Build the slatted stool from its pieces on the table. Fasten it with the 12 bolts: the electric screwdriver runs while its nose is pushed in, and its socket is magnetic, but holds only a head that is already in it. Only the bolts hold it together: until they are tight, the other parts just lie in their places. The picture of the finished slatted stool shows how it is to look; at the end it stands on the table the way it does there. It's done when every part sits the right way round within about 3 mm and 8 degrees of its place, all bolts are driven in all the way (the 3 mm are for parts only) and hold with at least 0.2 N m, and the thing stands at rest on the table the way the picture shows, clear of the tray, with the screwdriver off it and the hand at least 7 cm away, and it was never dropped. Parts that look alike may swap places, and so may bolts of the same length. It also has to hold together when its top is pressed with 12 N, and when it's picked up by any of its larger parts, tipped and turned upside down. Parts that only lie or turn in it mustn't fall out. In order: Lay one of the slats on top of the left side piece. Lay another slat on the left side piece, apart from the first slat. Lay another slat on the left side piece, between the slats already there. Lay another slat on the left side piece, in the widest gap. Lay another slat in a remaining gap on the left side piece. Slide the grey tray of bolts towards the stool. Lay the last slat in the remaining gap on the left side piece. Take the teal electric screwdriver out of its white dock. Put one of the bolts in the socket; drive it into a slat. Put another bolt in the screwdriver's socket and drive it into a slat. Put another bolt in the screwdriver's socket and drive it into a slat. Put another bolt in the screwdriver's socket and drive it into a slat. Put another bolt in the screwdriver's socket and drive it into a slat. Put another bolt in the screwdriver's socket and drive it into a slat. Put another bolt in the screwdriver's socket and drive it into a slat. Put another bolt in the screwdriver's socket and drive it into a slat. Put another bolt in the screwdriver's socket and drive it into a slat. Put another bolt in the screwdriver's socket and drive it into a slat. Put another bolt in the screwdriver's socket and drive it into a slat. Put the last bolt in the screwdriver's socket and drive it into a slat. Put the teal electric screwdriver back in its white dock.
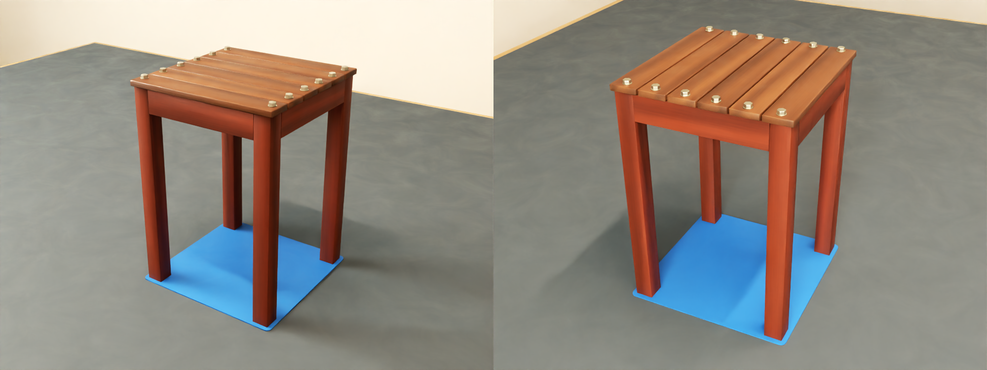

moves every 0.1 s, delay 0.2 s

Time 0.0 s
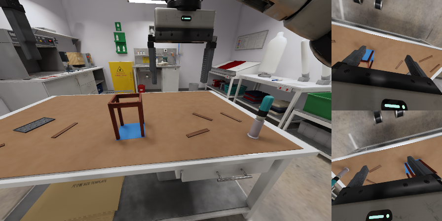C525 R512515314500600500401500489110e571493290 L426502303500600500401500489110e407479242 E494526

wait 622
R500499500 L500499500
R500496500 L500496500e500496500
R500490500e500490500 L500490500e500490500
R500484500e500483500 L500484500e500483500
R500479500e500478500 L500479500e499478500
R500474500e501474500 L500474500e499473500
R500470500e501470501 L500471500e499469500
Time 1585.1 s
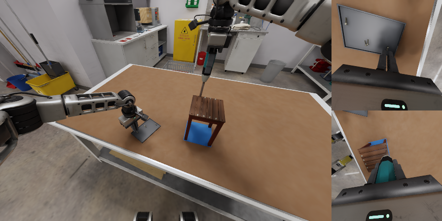C544 R542548360501600501527498596034e580508300 L458627344500600500436500423006e409547297 E500544

hold
hold
hold
hold
hold
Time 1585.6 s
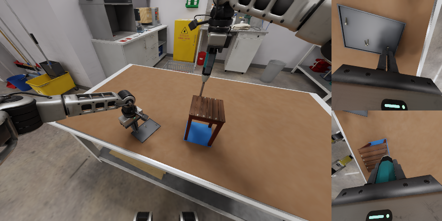C544 R542548360501600501527498596034e580508300 L458627344500600500436500423006e409547297 E500544

hold
hold
hold
hold
hold
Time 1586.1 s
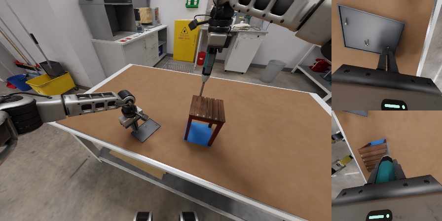C544 R542548360501600501527498596034e580508300 L458627344500600500436500423006e409547297 E500544

hold
hold
hold
hold
hold
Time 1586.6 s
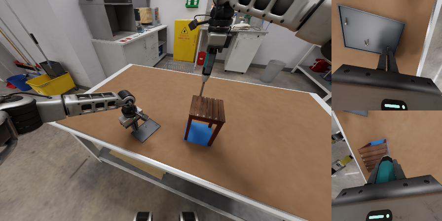C544 R542548360501600501527498596034e580508300 L458627344500600500436500423006e409547297 E500544

hold
hold
hold
hold
hold
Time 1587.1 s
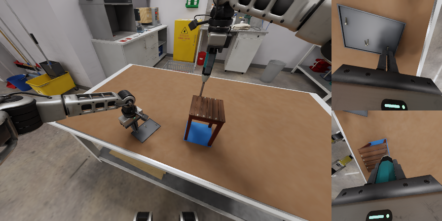C544 R542548360501600501527498596034e580508300 L458627344500600500436500423006e409547297 E500544

hold
hold
hold
hold
hold
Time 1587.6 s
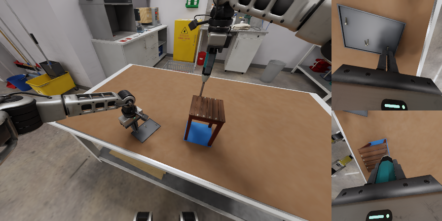C544 R542548360501600501527498596034e580508300 L458627344500600500436500423006e409547297 E500544

hold
hold
hold
hold
hold
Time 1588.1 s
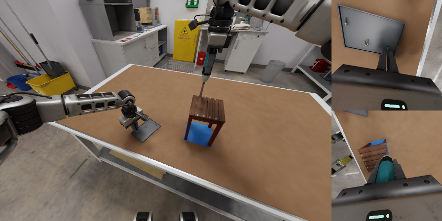C544 R542548360501600501527498596034e580508300 L458627344500600500436500423006e409547297 E500544

hold
hold
hold
hold
hold
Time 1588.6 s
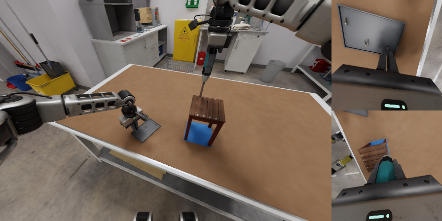C544 R542548360501600501527498596034e580508300 L458627344500600500436500423006e409547297 E500544

hold
hold
hold
hold
hold
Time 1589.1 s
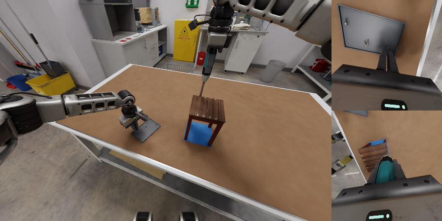C544 R542548360501600501527498596034e580508300 L458627344500600500436500423006e409547297 E500544

hold
hold
hold
hold
hold
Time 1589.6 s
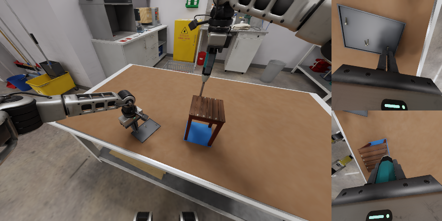C544 R542548360501600501527498596034e580508300 L458627344500600500436500423006e409547297 E500544

hold
hold
hold
hold
hold
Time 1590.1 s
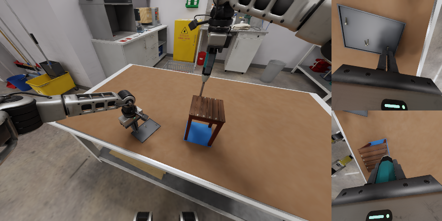C544 R542548360501600501527498596034e580508300 L458627344500600500436500423006e409547297 E500544

hold
hold
hold
hold
hold
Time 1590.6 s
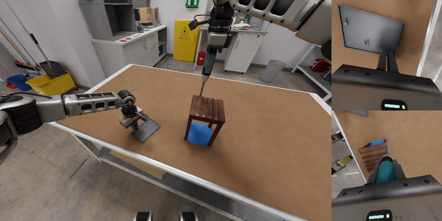C544 R542548360501600501527498596034e580508300 L458627344500600500436500423006e409547297 E500544

hold
hold
hold
hold
hold
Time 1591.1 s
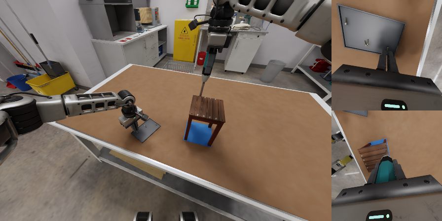C544 R542548360501600501527498596034e580508300 L458627344500600500436500423006e409547297 E500544

hold
hold
hold
hold
hold
